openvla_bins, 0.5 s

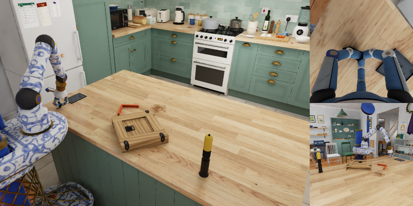R -706 14 1702, -29 76 59, 46 -43 78, 0, tips 0 -9 132, 7 4 133, -6 3 133. Base. Camera 868, 0 -87 -49

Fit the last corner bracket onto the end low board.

123 126 130 97 158 75 0 128 128 128 128 128 128 128 128 128 128 128 128
